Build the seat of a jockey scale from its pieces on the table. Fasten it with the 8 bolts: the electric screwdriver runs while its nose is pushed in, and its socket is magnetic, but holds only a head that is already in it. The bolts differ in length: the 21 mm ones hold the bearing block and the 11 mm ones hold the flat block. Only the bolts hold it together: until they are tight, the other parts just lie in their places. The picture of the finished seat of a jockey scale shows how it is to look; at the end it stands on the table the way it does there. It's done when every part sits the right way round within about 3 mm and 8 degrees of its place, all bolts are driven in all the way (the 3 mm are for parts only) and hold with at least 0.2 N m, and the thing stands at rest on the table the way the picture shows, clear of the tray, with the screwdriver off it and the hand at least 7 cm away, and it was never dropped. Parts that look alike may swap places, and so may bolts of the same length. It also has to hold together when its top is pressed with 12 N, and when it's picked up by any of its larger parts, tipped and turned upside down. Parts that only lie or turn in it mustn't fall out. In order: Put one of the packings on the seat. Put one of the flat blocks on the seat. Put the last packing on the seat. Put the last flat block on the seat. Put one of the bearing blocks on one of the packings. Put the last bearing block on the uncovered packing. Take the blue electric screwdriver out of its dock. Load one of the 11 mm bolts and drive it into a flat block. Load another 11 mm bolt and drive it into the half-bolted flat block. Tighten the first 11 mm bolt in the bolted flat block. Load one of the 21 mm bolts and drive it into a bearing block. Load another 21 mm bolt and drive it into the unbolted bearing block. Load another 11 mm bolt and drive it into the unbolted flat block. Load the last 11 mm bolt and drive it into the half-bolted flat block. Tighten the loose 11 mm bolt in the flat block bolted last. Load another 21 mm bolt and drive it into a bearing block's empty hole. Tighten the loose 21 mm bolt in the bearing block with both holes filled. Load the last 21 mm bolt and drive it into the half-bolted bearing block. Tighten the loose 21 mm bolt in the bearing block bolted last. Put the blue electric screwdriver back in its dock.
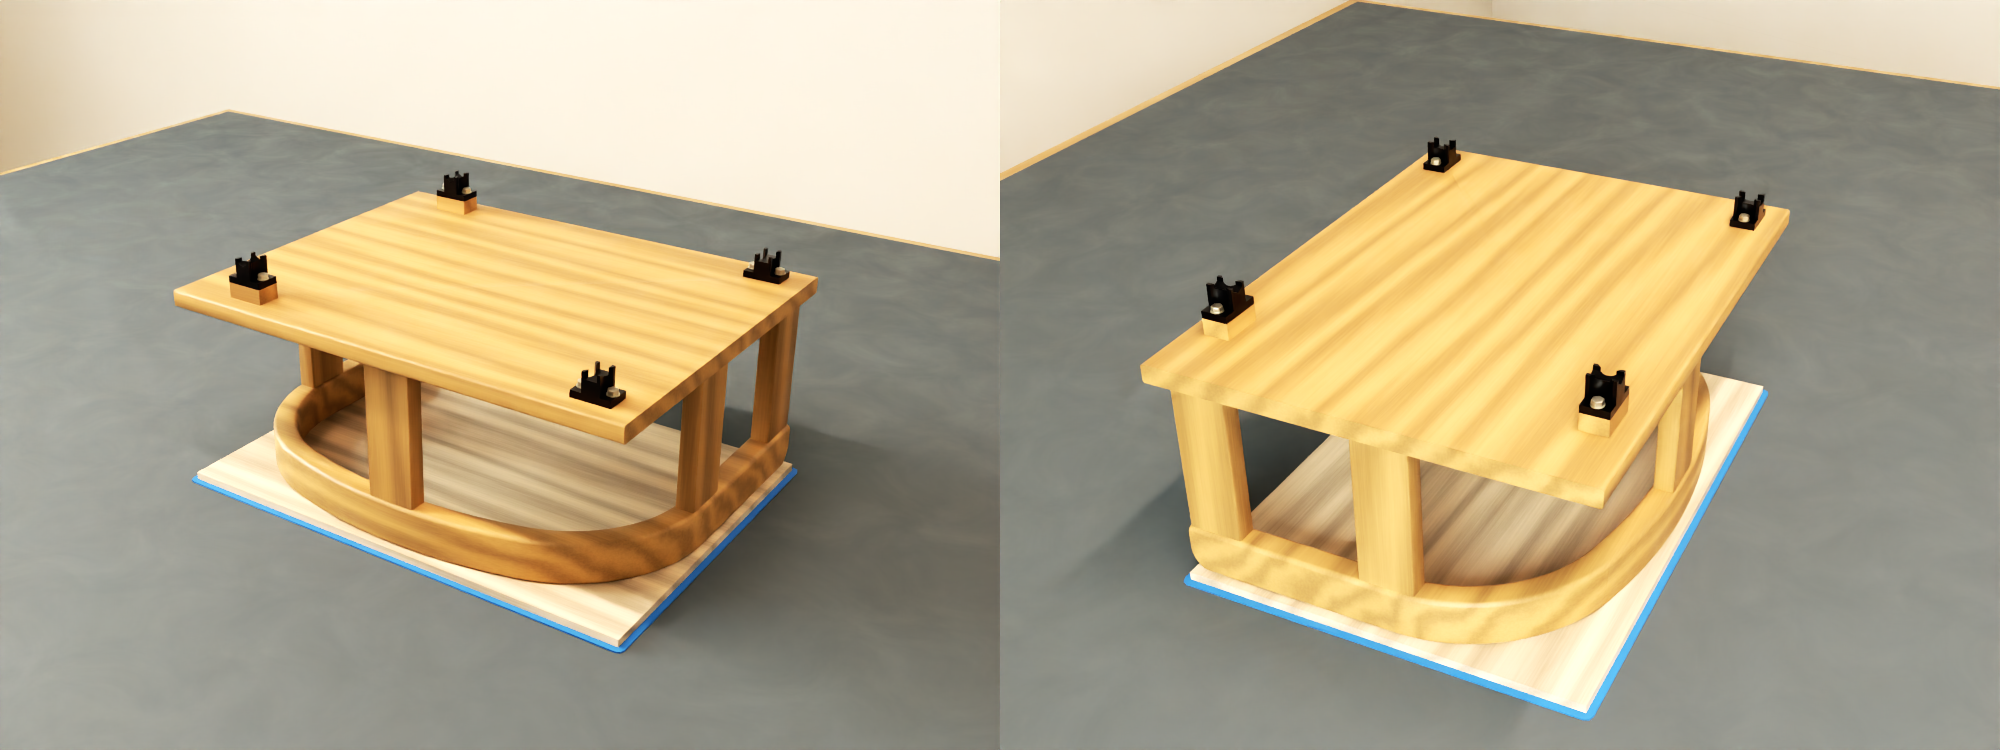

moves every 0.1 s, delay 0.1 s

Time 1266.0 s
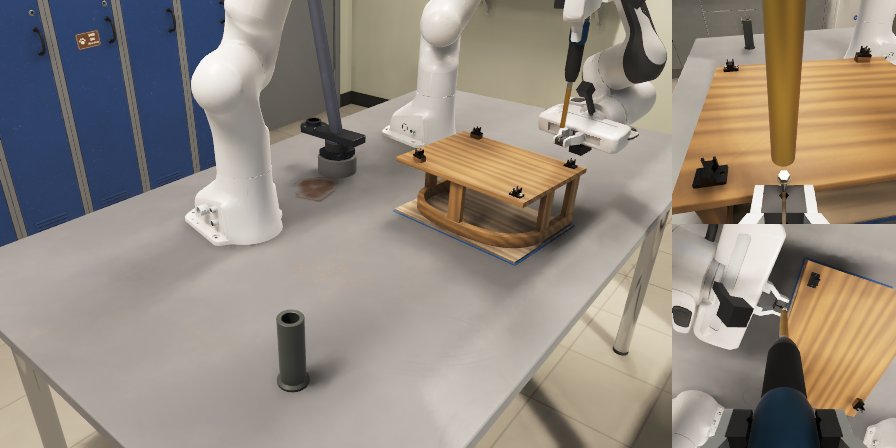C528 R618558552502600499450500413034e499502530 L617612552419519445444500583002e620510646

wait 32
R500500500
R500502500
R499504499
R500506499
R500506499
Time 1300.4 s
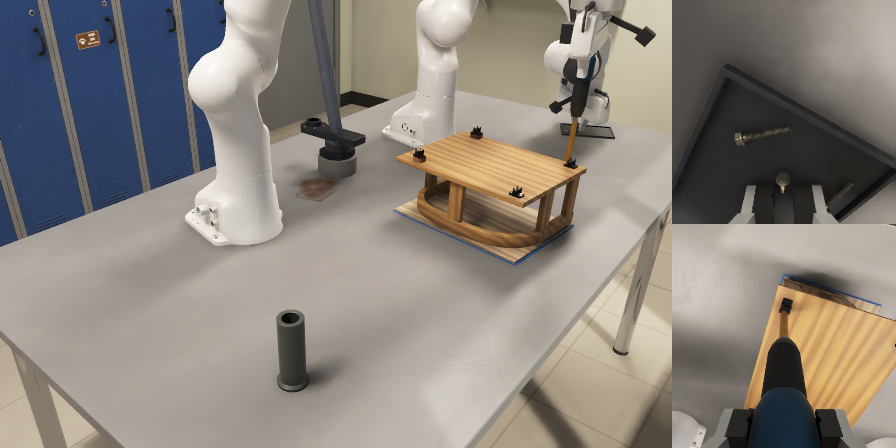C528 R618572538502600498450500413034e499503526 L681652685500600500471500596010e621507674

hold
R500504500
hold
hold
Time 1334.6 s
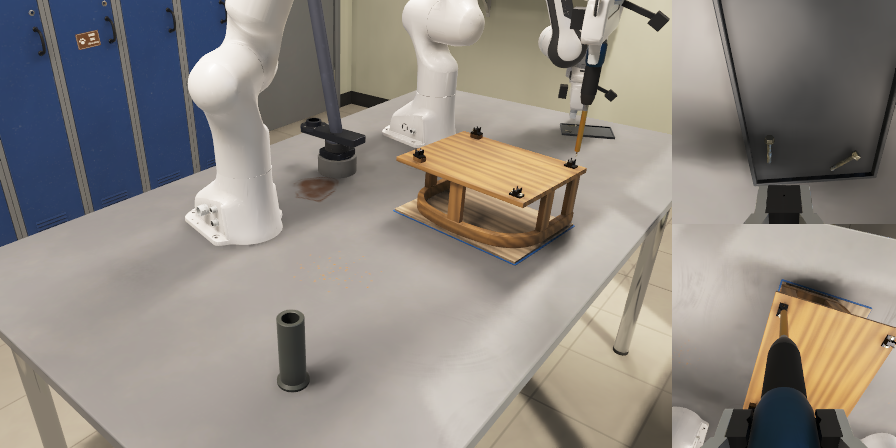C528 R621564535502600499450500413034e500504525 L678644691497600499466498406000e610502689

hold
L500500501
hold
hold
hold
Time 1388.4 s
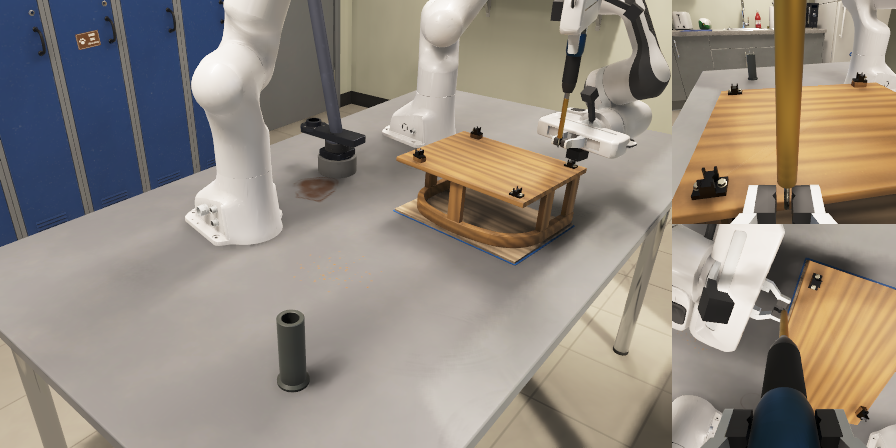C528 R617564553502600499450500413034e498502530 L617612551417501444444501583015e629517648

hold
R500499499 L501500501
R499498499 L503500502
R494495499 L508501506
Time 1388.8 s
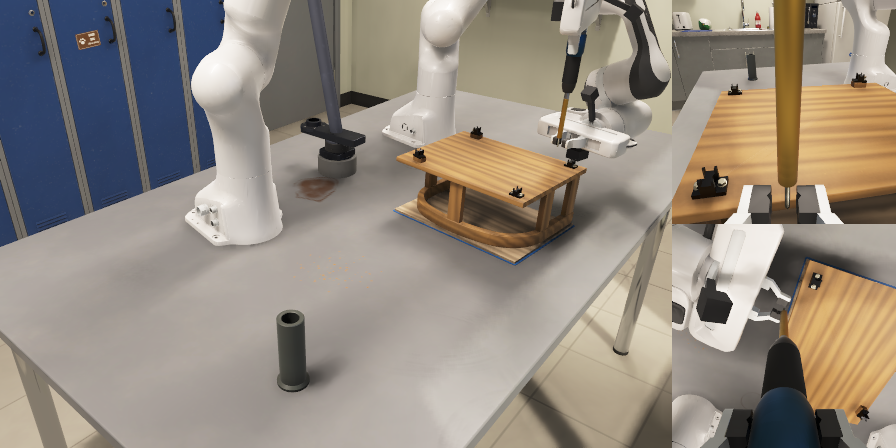C528 R617564552502600499450500413034e498502530 L617612552417500444444500583014e629517648

R486493499 L513501511501500500500
R476493497 L518503518504500500500
R466495495 L521504525507500499500
R458496494 L522507534512499497500
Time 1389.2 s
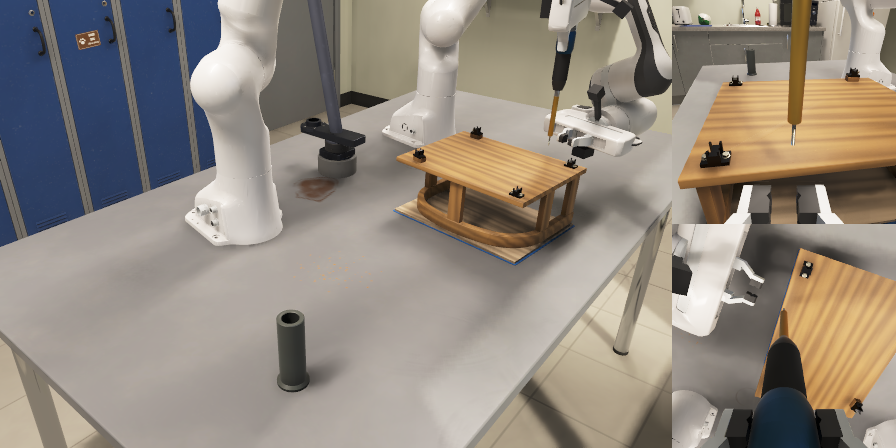C528 R610562551503600498450500413034e492498530 L623613557418503444443497582014e629517650

R453496494 L520509540517499496500e487483513
R451497493 L518511545521498495500
R451497493 L517512547522497495500
R451498493 L517513548523496494500
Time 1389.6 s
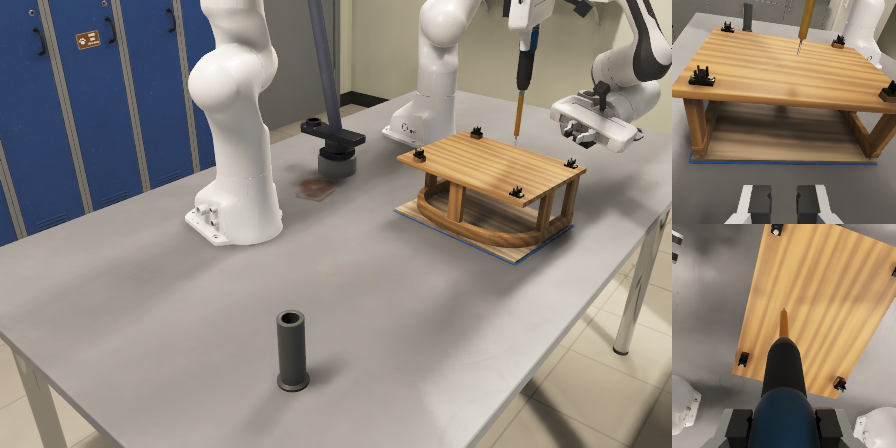C528 R590561549503600499450500413034e473490533 L632617575420522444441480578014e624511655

R450497494 L517514548523495494486
R450497494 L517513547523494494500
R451497494 L517513548522494494500
R451498494 L517513548522493493500
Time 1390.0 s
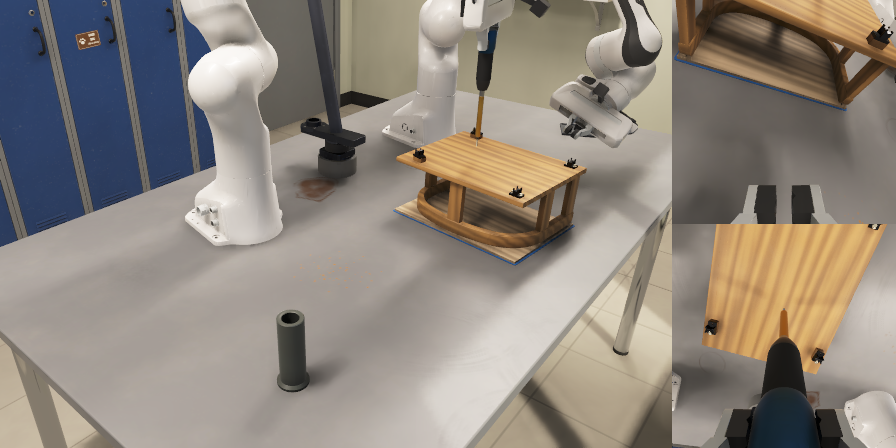C528 R569561546503600499450500413034e452487537 L639622595427545449432462563001e616503658

R451497494 L517513548522492492500
R455497494 L517513547521491492500
R462497495 L517514548521490492500
R473498497 L517514549520489492500
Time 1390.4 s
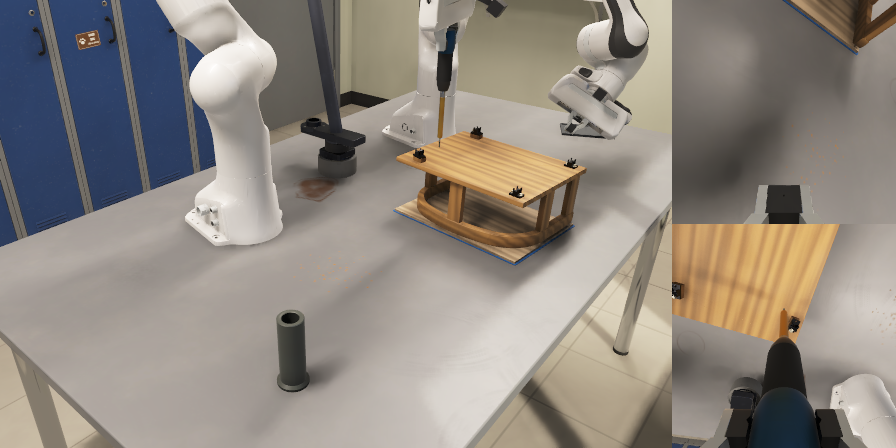C528 R549560543503600499450500413034e431491541 L646628615439566457421453540000e609498660

R483498499 L518513549520489491500
R492498500 L518513548519488491500
L518512547518487490500
R500499500 L518512547518487490500
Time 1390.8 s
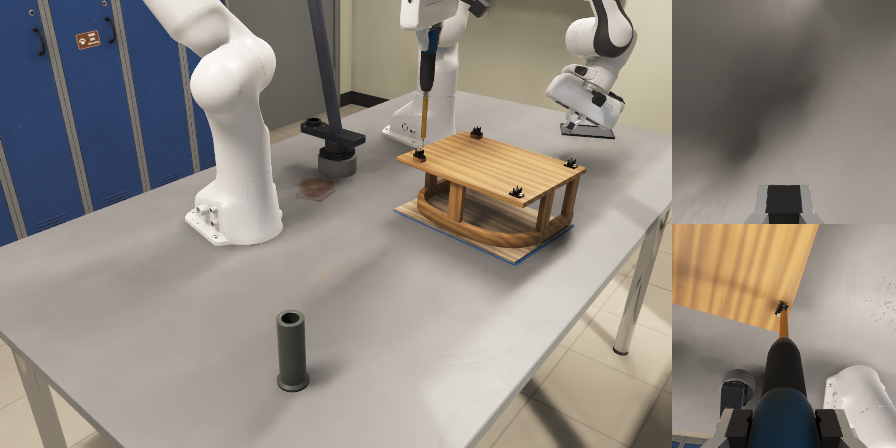C528 R543560543503600498450500413034e422493541 L654633635454583468411456512000e605496662

L518512547517487489500
L517512548516486489500
L518512549516485488500
L518513549515484488500
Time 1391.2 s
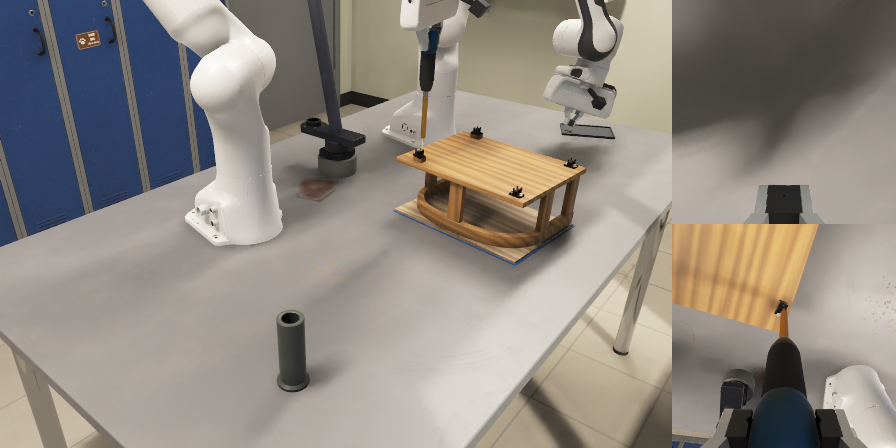C528 R543560543502600498450500413034e422493541 L662638656473594481406470484000e604496665

L518513548514485487500e511505508
L516512544512486488500
L514510538510488489500
L511507528507491492500
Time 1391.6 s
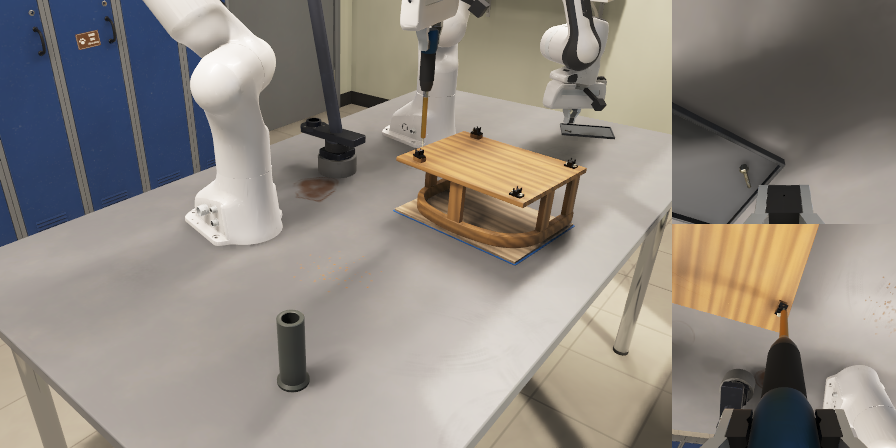C528 R543560543503600498450500413034e422493541 L669643675492600495409491460000e608498668

L507505518505495494500
L504502508
L501501503501499499500
hold
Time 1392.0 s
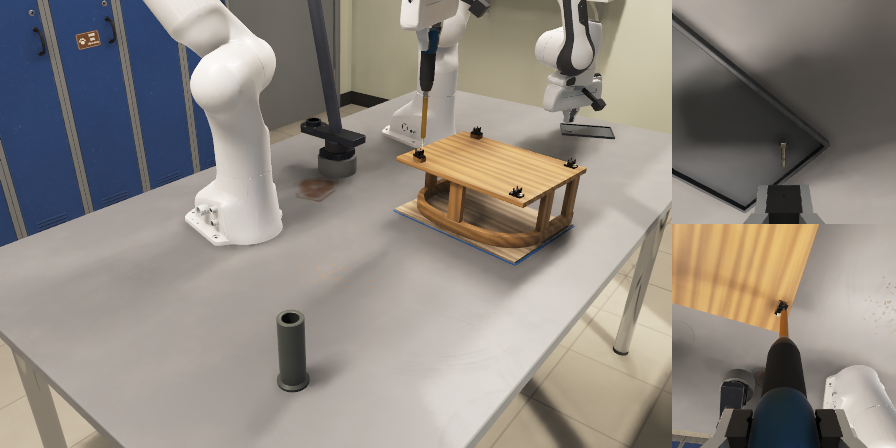C528 R543560543502600498450500413034e422493541 L672644681500600500411500454000e611499668

hold
hold
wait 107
R500501500 L501502498
R500503500 L501504495
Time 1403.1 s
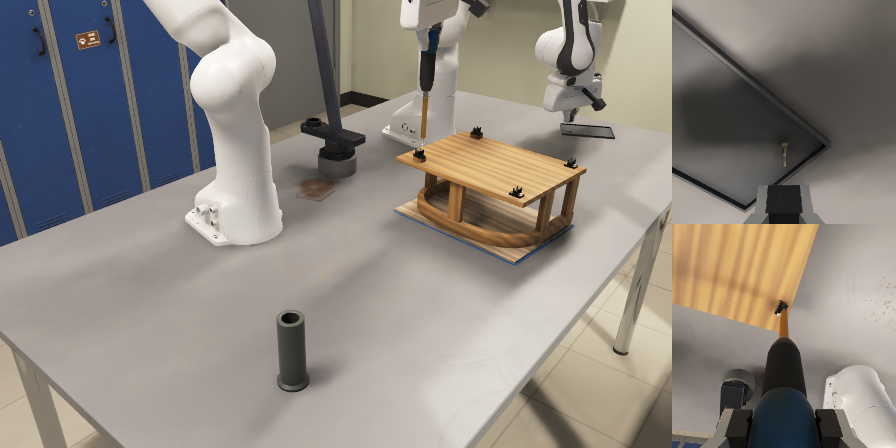C528 R543560543502600498450500413034e422493541 L672644681500600500411500453000e611500668

R500506501 L501507493500501500500
R500507501 L502509493
R500506500 L501509495
R500503500 L500507497
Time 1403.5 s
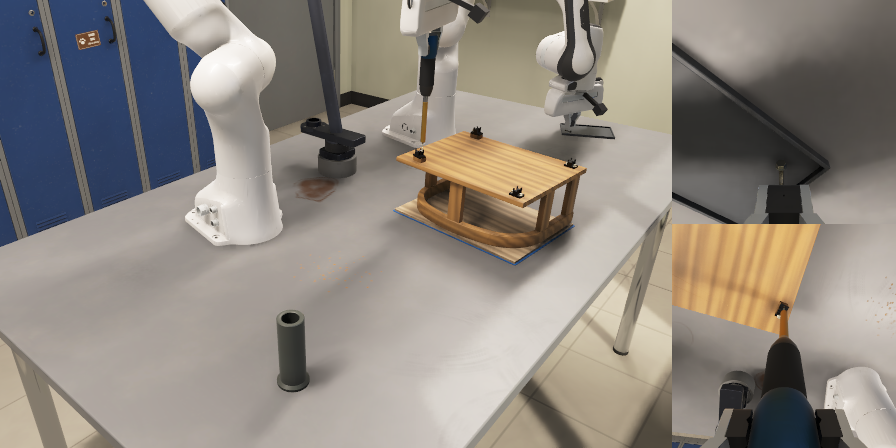C528 R543563543502600498450500413034e423493541 L672647679499600500411500454000e614501667

R500502500 L500505499
R500502500 L500506500
R500502500 L500505500
R500501501 L500503500
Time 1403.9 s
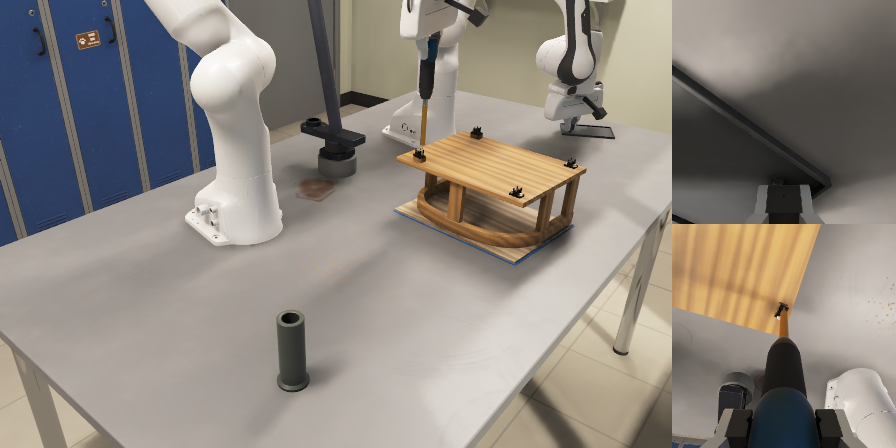C528 R543564543502600498450500413034e423493541 L672650678500600500411500454000e616503667

R500501500 L501502500
R500502500 L503501500e503502496
R500502500 L506501500
R500501500 L508501499
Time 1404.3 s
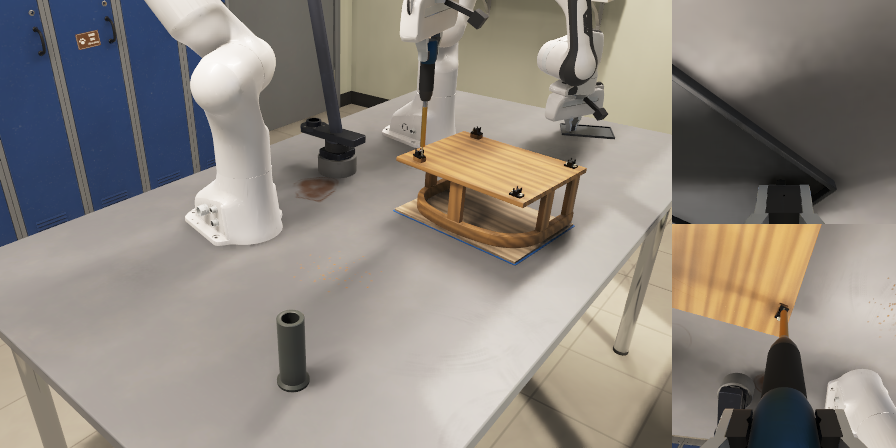C528 R543565543502600498450500413034e423493541 L673650678500600500411500454000e617503667

R500500500 L507499500
L505496500500501500514
L501491503500500499510
L497488506
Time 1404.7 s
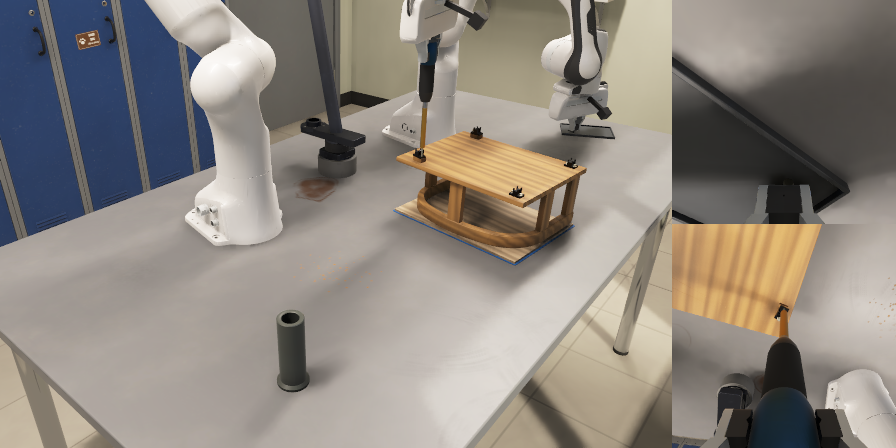C528 R543566543502600498450500413034e423493541 L676649678500600500411500455000e618504666

L495489507500500500500
L495492505
hold
L499499501
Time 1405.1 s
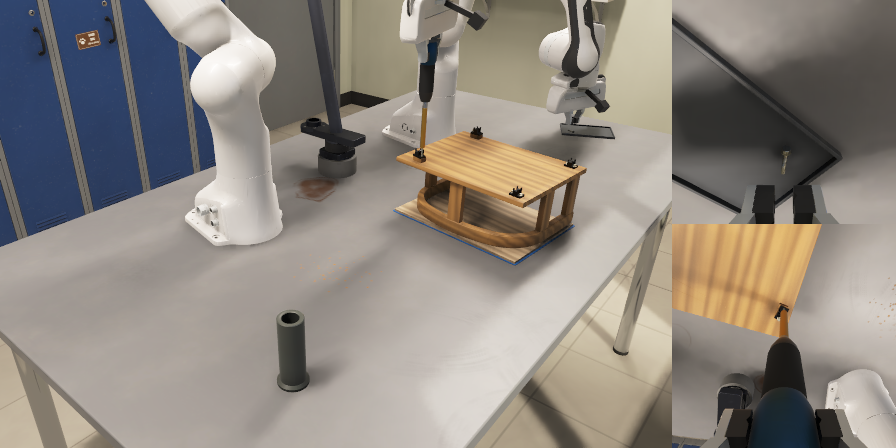C528 R543566543502600498450500413034e423493541 L674645681500600500411500455010e613501667

hold
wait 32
L500501500500501500500
L500503500500503500500
R501500500 L500507501500505500500
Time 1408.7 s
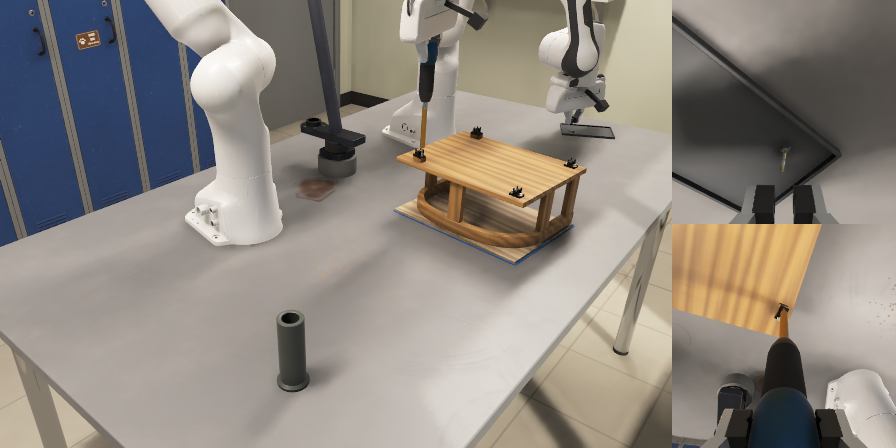C528 R543566543502600498450500413034e423493541 L674645681500600500411500455010e613501667

R502500500 L500511501500508500500
L500512501500507500500
R501501501 L500509501500505500500
R500502501 L500507500
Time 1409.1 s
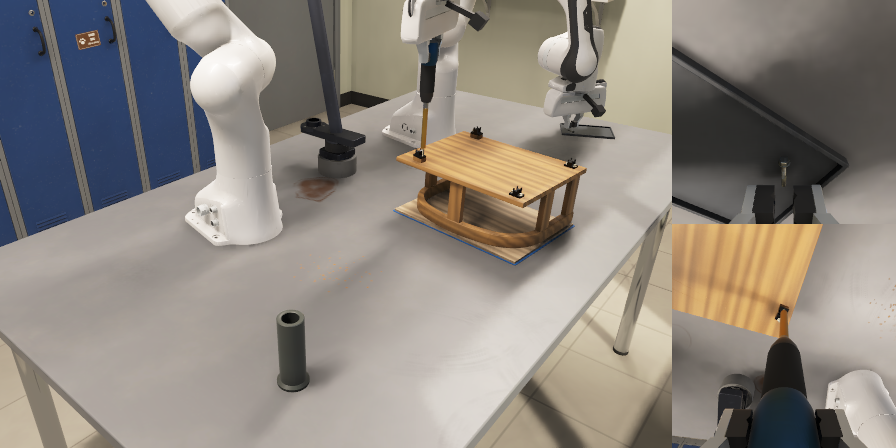C528 R544566543502600498450500413034e424493541 L674649681500600500407500464010e616503668

L500505500
R500500500 L500504500
L500503501
hold
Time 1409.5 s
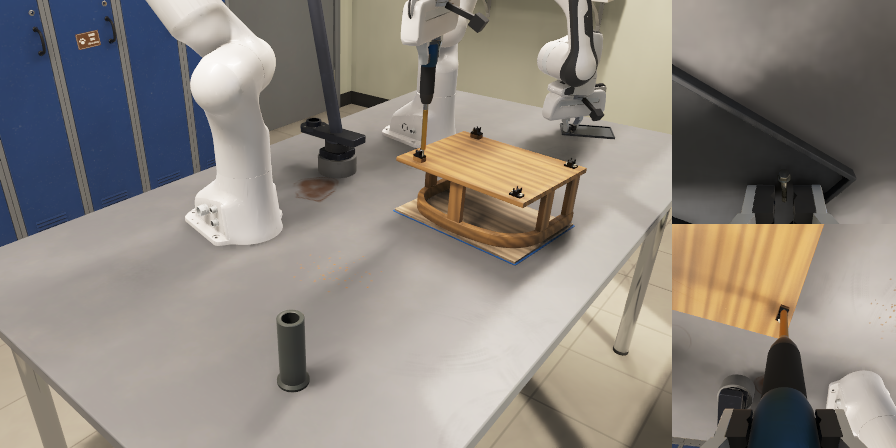C528 R544567543502600498450500413034e424493541 L674651681500600500406500465010e619505668

L500501500
hold
hold
L500501500
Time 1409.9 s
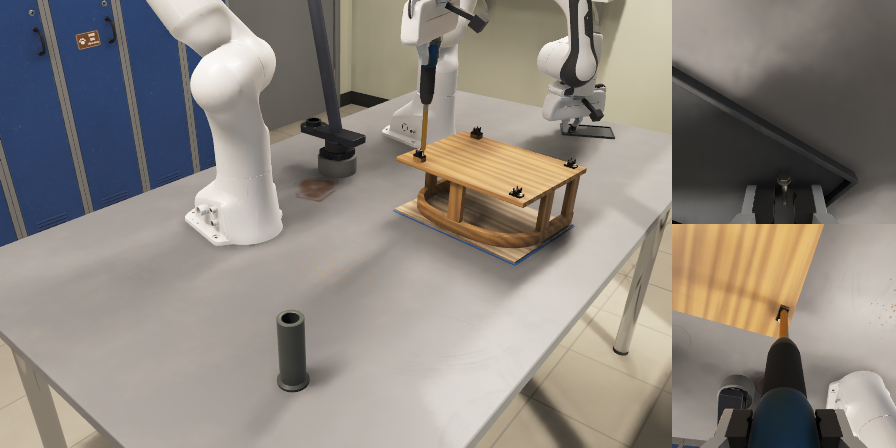C528 R544567543502600498450500413034e424493541 L674651681500600500406500465010e619505668

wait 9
R500500500
R500501501
R501502501 L500499500
R501502500 L500498500
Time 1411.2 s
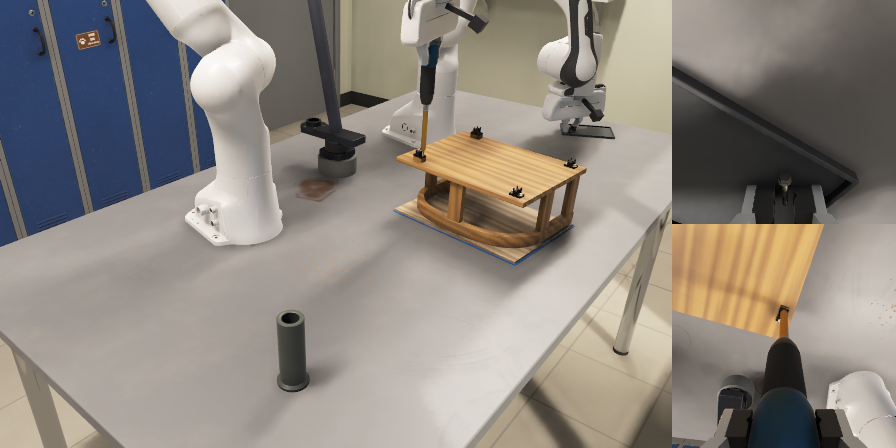C528 R544567543502600498450500413034e424493541 L674652681500600500406500465010e619505668

R500502500 L500495500
R500502500 L500492500
L500489500
R500501500 L500487500
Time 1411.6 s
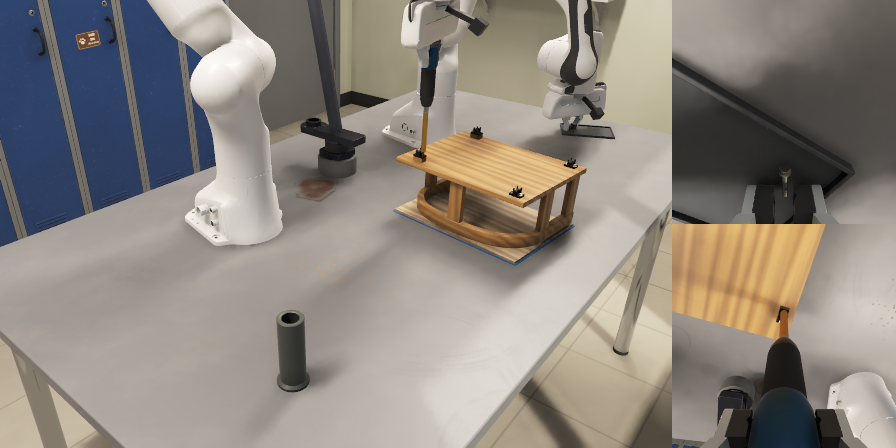C528 R544568544502600498450500413034e425492541 L674650681500600500406500465010e617504668

L501488500
L500491500
hold
L500498500
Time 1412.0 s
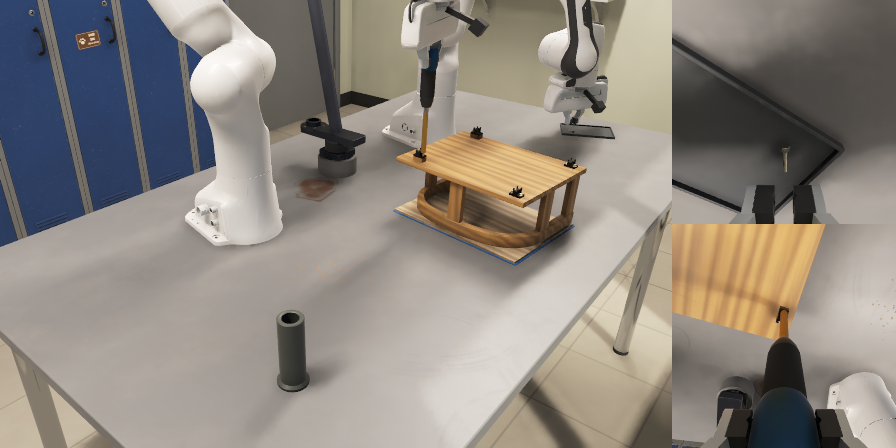C528 R544568544502600498450499413034e425492541 L674645681500600500406500465010e613501667

hold
hold
hold
hold
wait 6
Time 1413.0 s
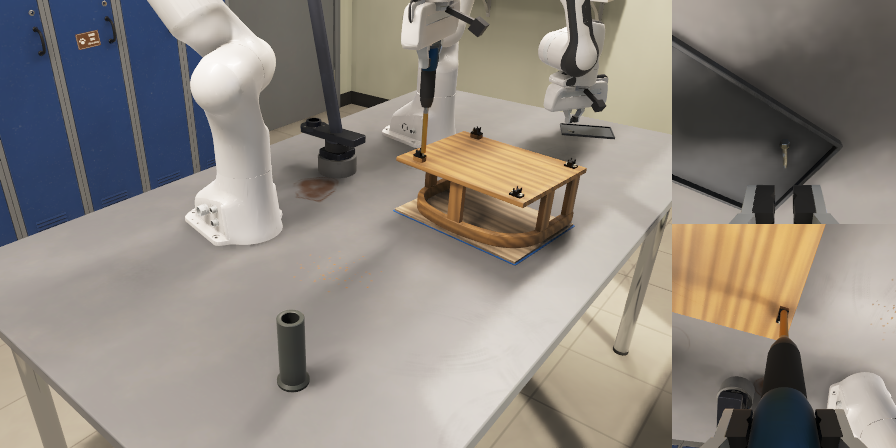C528 R544568544502600498450499413034e425492541 L674645681500600500406500465010e613500667

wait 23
R500502500 L500503500
R500503500 L500506500
R500504500 L500510500
R500504500 L500511500
L500511500
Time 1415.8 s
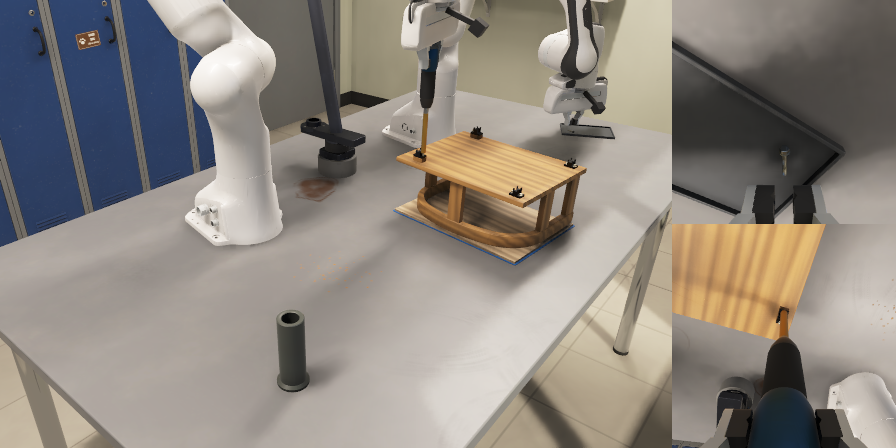C528 R544569544502600498450499413034e425492541 L674647681500600500406500465010e615502668

L500509500
L500506499
L500504499
L500504500
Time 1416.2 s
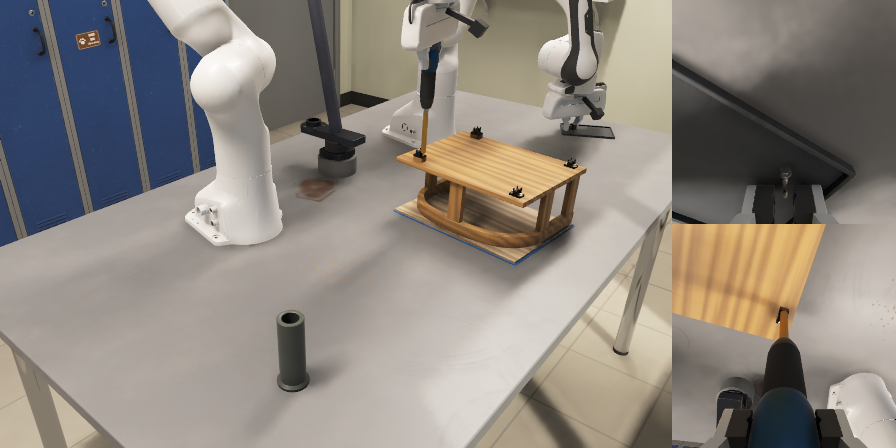C528 R544569544502600498450499413034e425492541 L674651681500600500406500465010e618504668

R500503500 L500503501
L500502500
hold
L500502500
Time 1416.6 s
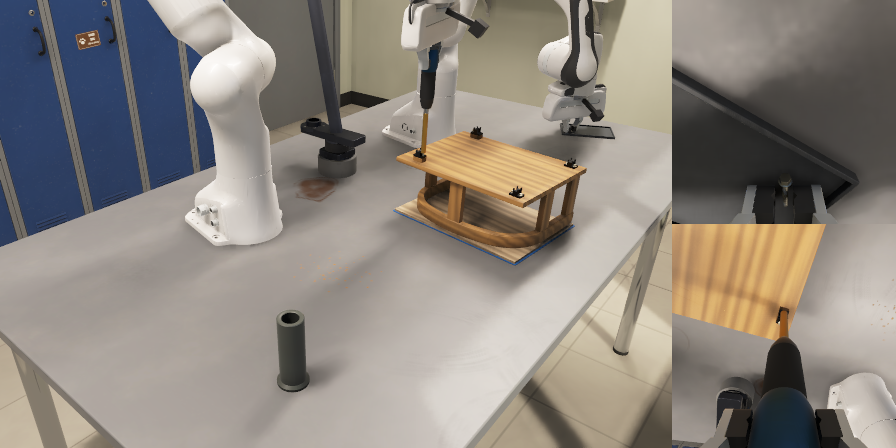C528 R544569544502600498450499413034e425492541 L674652681500600500406500465010e619505668

R500504500
hold
hold
hold
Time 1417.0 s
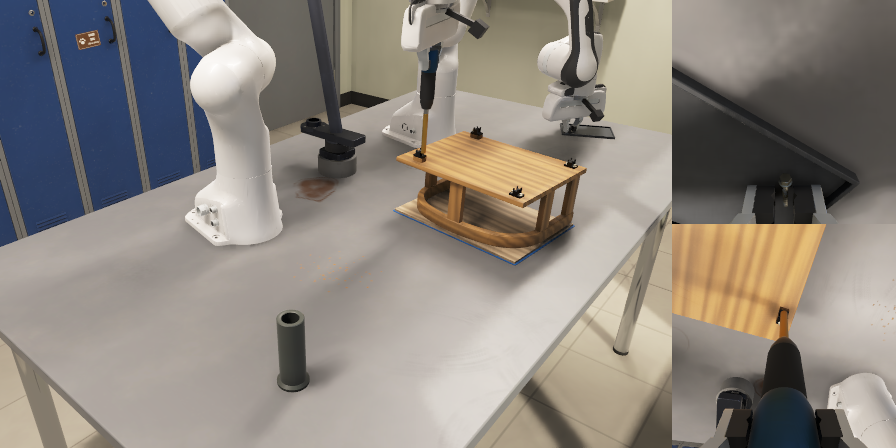C528 R544569544502600498450499413034e425492541 L674652681500600500406500465010e619505668

hold
hold
hold
R500504500
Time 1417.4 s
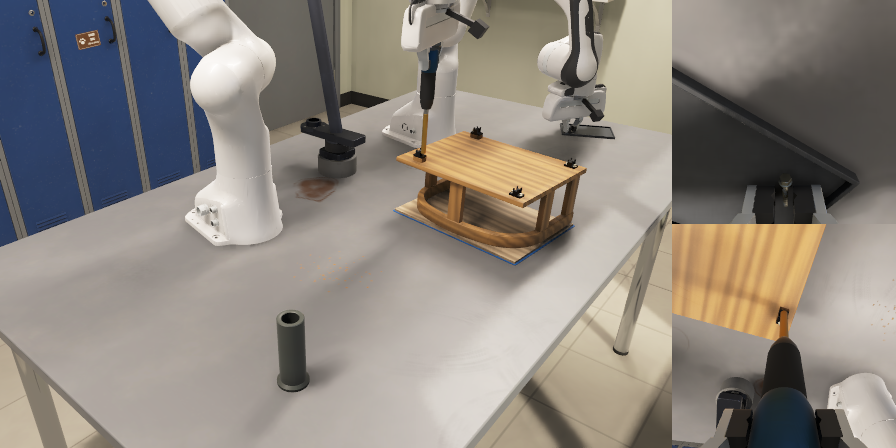C528 R544569544502600498450499413034e425492541 L674652681500600500406500465010e619505668

hold
hold
hold
hold
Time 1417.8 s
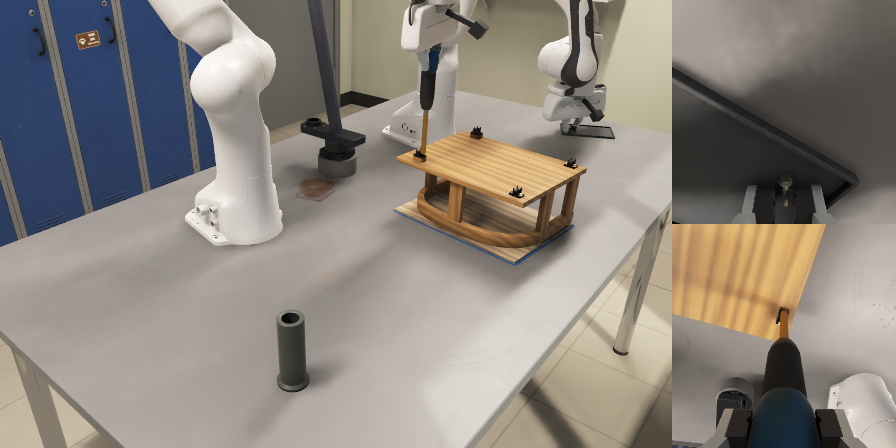C528 R544570544502600498450499413034e425492541 L674652681500600500406500465010e619505668

hold
hold
hold
hold
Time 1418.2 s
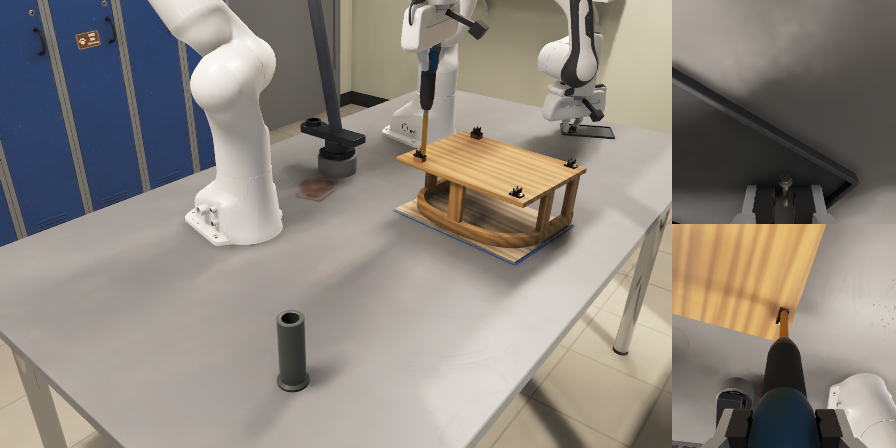C528 R544570544502600498450499413034e425492541 L674652681500600500406500465010e619505668

R499504500
hold
hold
hold
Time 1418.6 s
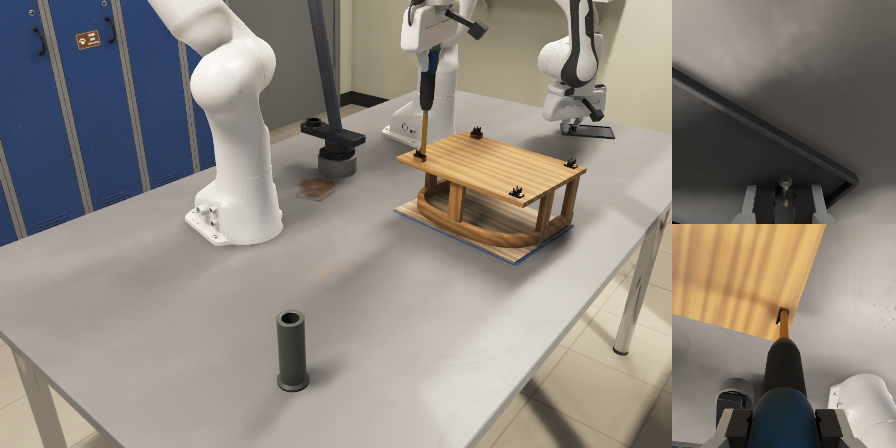C528 R544570544503600498450500413034e425492541 L674652681500600500406500465010e619505668

R500504500
hold
hold
hold
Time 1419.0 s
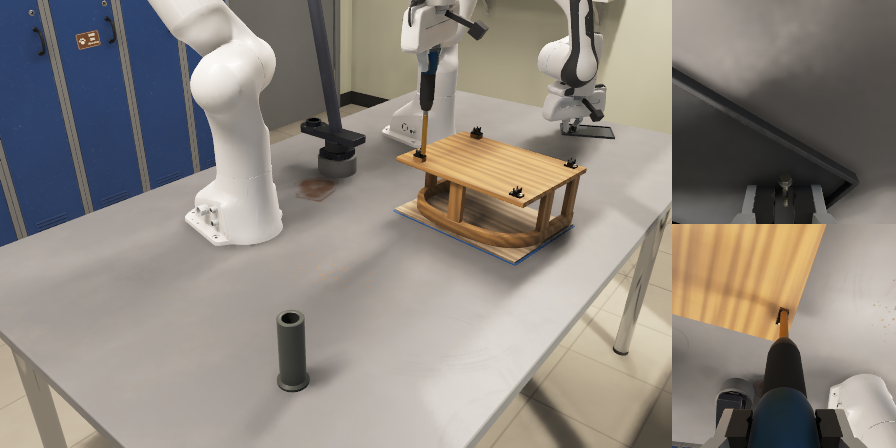C528 R544570544502600498450500413034e425492541 L674652681500600500406500465010e619505668

R500503500
hold
hold
hold
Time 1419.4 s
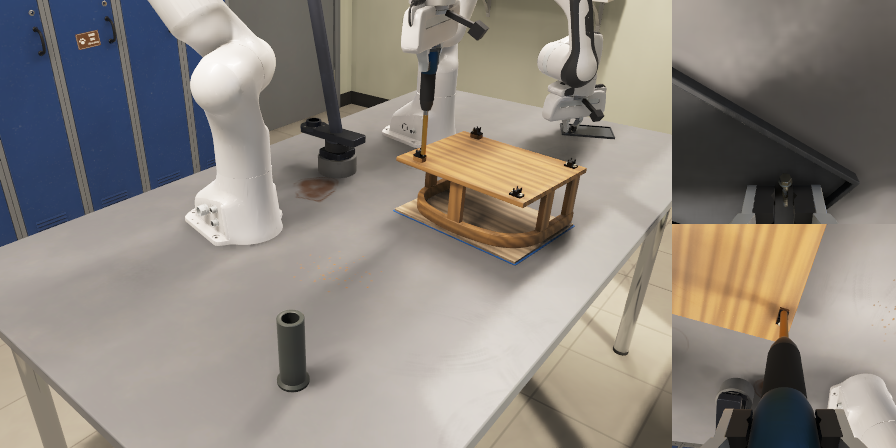C528 R544570544502600498450499413034e425492541 L674652681500600500406500465010e619505668

hold
hold
hold
hold
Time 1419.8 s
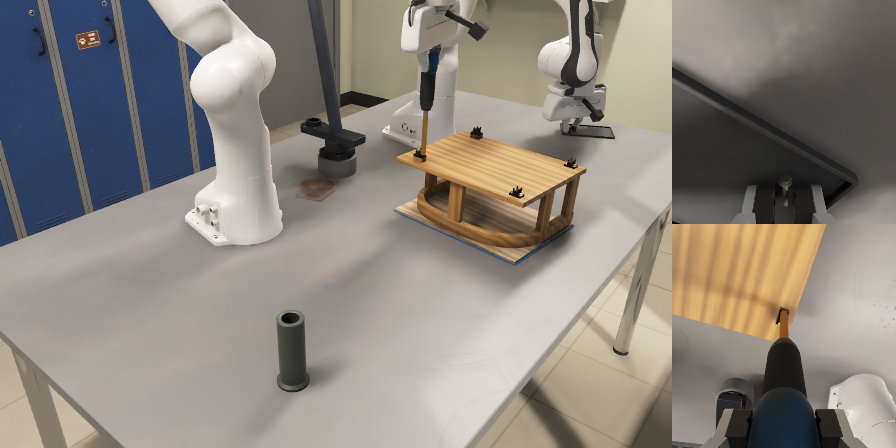C528 R544570544502600498450500413034e425492541 L674652681500600500406500465010e619505668

hold
hold
hold
hold
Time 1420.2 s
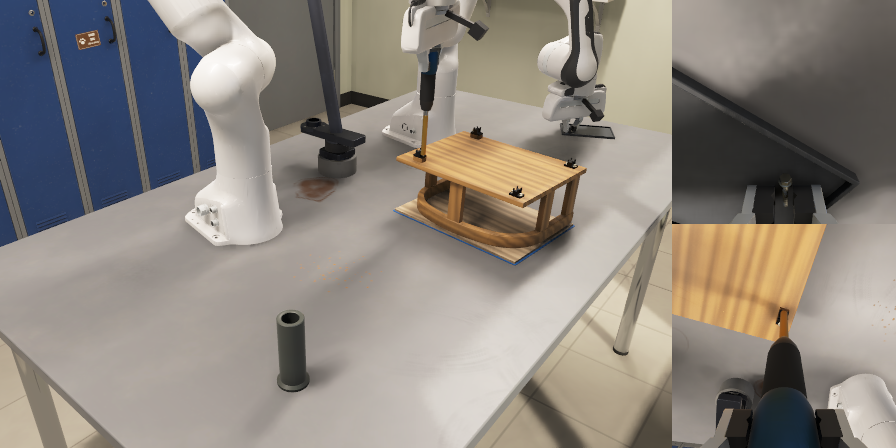C528 R544570544502600498450500413034e425492541 L674652681500600500406500465010e619505668

hold
hold
hold
hold
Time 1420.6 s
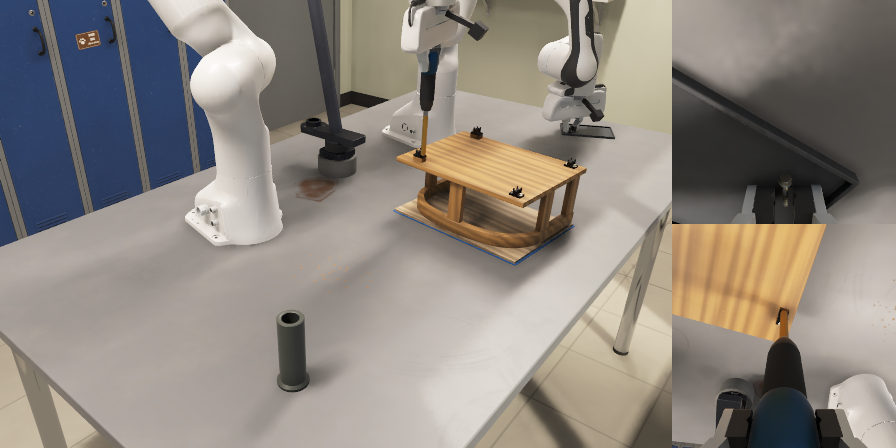C528 R544570544502600498450500413034e425492541 L674652681500600500406500465010e619505668

hold
hold
hold
hold
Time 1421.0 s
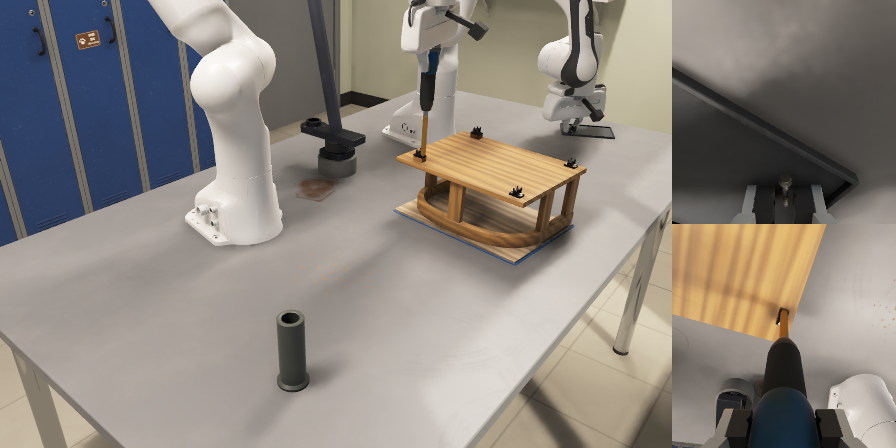C528 R544570544502600498450500413034e425492541 L674652681500600500406500465010e619505668

hold
hold
hold
hold
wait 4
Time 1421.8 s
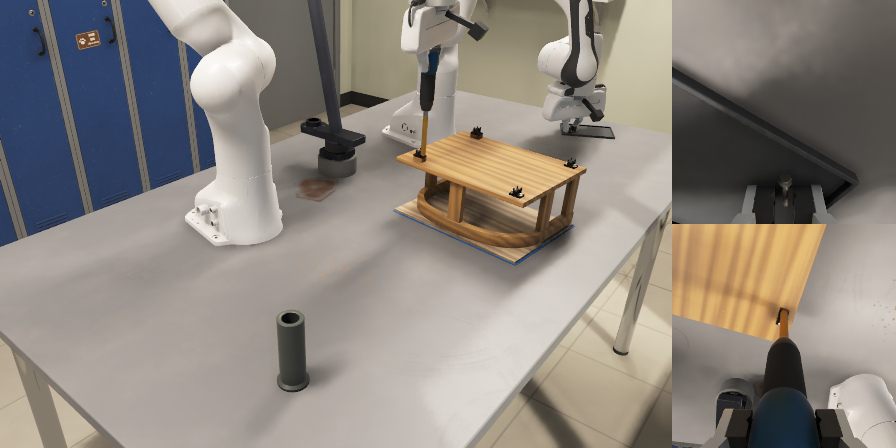C528 R544570544502600498450500413034e425492541 L674652681500600500406500465010e619505668

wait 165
R500504500
hold
R500505500
hold
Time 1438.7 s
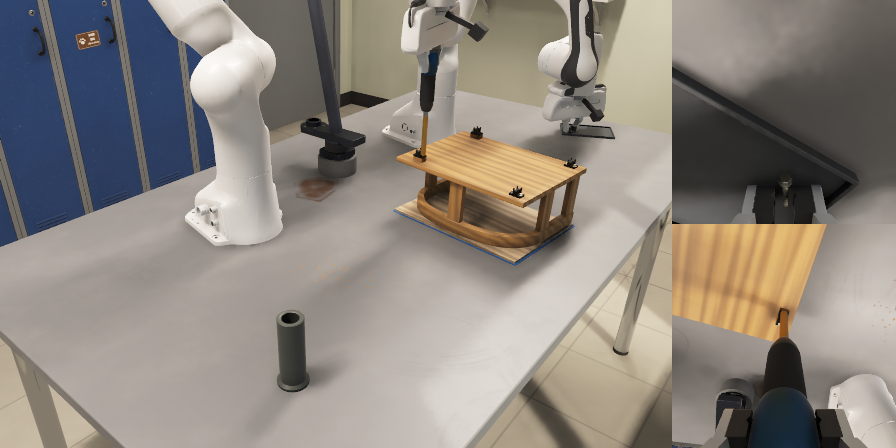C528 R544571544502600498450500413034e426492541 L674652681500600500406500465010e619505668

hold
hold
hold
hold
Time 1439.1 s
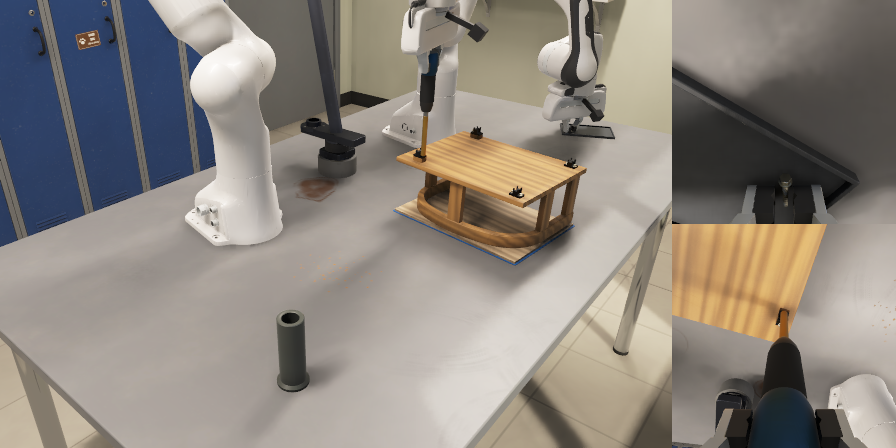C528 R544571544502600498450499413034e426492541 L674652681500600500406500465010e619505668

hold
hold
hold
hold
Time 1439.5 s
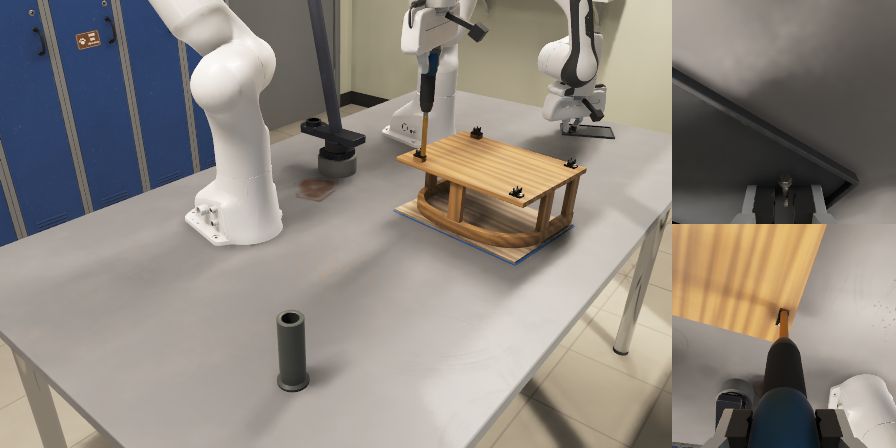C528 R544571544502600498450499413034e426492541 L674652681500600500406500465010e619505668

hold
hold
hold
hold
